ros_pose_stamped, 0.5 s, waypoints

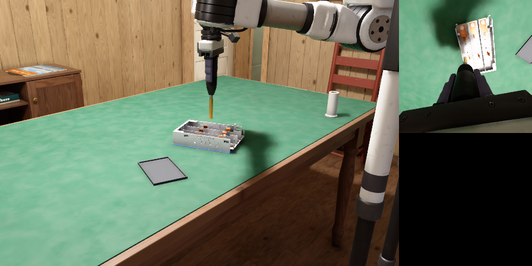R 705 17 971, 0 0 -100, -35 94 0, 36. Base. Camera -87 933 1224, 64 -69 -35, -73 -68 0
pose: {position: {x: 0.7052, y: 0.0166, z: 0.9713}, orientation: {x: -0.179, y: 0.984, z: 0.000, w: 0.001}}
gripper: {position: 0.0363}
base: {forward: 0.0000, left: 0.0000, turn_left: 0.000}

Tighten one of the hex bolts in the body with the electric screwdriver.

pose: {position: {x: 0.7169, y: 0.0231, z: 0.9560}, orientation: {x: -0.179, y: 0.984, z: 0.000, w: 0.001}}
gripper: {position: 0.0002}
base: {forward: 0.0000, left: 0.0001, turn_left: 0.000}
